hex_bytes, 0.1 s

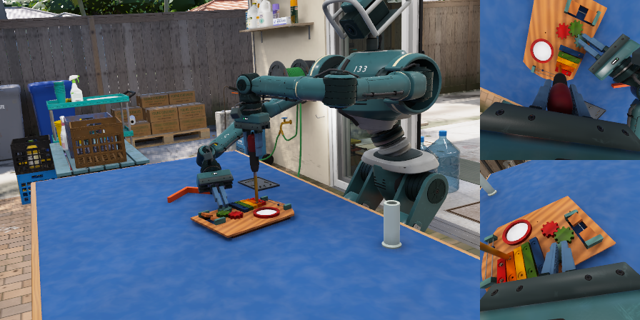R -87 478 1438, 26 56 -79, -95 0 -31, 8. L 20 325 1464, 0 100 0, -68 0 73, 34. Base. Camera 520, -2 23 97, 100 7 0

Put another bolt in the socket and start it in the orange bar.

8368017C7800800800EB47FA8047AB800800800FF3800800800
